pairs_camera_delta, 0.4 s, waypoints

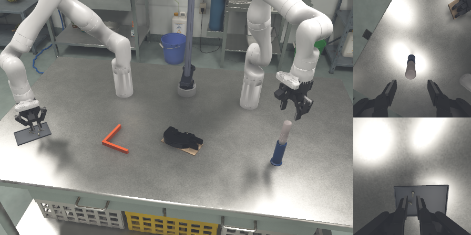R -624 34 1385, 1 77 64, -87 32 -37, 18. L 414 -26 1137, 0 77 64, -48 -56 68, 62. Camera 978, 0 -77 -64

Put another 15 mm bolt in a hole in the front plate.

R: position x=-4 y=+20 z=+13 rotation rx=+3.6 ry=+4.5 rz=-4.8 grip=-1 | L: position x=+0 y=+0 z=+0
